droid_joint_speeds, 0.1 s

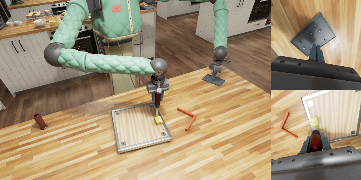R joints 74 29 -89 94 -105 84 -105, 790 -36 192, 0 0 -100, -17 -99 0, 32. L joints 72 75 -108 104 74 -57 97, 604 549 44, 0 0 -100, 88 -48 0, 2. Torso joints 813. Base. Camera 1390 -357 821, -74 24 -63, 36 93 -7

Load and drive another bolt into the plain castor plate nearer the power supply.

[0.00, 0.01, 0.00, 0.02, 0.00, 0.00, 0.01, 1.00, 0.00, 0.01, 0.00, 0.01, -0.01, 0.00, 0.01, 1.00, 0.001, 0.000, 0.000, 0.00]
